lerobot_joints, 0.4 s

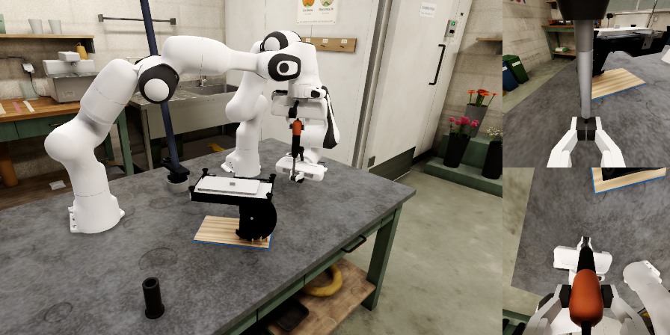R joints 49 41 18 58 -14 83 -54, 439 279 345, 2 -3 -100, -88 -48 0, 34. L joints -14 17 -5 154 90 82 9, 436 289 130, 34 -93 -16, -94 -34 -2, 2. Camera 1133 -550 649, -69 60 -41, 65 76 2
{"right_j1.pos": 49.0, "right_j2.pos": 40.9, "right_j3.pos": 18.4, "right_j4.pos": 57.9, "right_j5.pos": -13.6, "right_j6.pos": 83.4, "right_j7.pos": -53.7, "right_grip.pos": 43, "left_j1.pos": -13.6, "left_j2.pos": 16.7, "left_j3.pos": -5.4, "left_j4.pos": 153.9, "left_j5.pos": 90.1, "left_j6.pos": 82.4, "left_j7.pos": 8.5, "left_grip.pos": 2}

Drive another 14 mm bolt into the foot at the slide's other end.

{"right_j1.pos": 50.3, "right_j2.pos": 41.3, "right_j3.pos": 16.6, "right_j4.pos": 56.9, "right_j5.pos": -12.4, "right_j6.pos": 84.1, "right_j7.pos": -41.4, "right_grip.pos": 0, "left_j1.pos": -13.6, "left_j2.pos": 16.6, "left_j3.pos": -5.5, "left_j4.pos": 153.9, "left_j5.pos": 90.1, "left_j6.pos": 82.5, "left_j7.pos": 8.6, "left_grip.pos": 0}
